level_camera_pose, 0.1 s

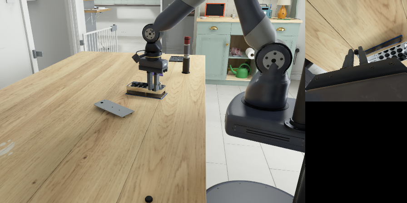R 1 362 1034, 0 100 0, -84 0 54, 17. Base. Camera 429, 0 38 93, 100 0 0
R500591509500600500416500554017 B500500500

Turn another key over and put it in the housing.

R498591520500600500418500557014
